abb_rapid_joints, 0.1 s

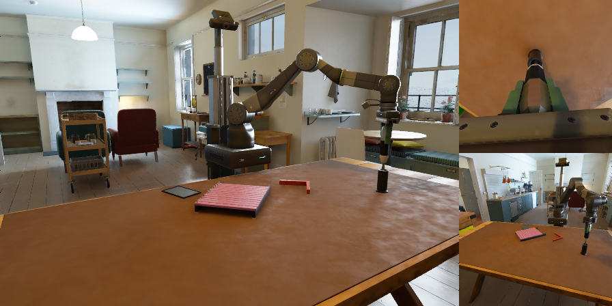R joints -30 61 40 0 79 156, 701 289 218, 1 0 -100, -81 59 -1, 33. Torso joints 490. Base. Camera 1463 -921 415, -84 51 -19, 52 85 -1
MoveAbsJ [-29.6,61.4,39.6,-0.1,78.9,155.7], vmax, fine, tool0;
g_MoveTo 32.8;
Set_torso [490.1];
Set_base [0.0,0.0,0.0];

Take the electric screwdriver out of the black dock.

MoveAbsJ [-29.6,59.4,36.9,-0.1,83.8,155.7], vmax, fine, tool0;
g_MoveTo 0.3;
Set_base [0.0,-0.1,0.0];
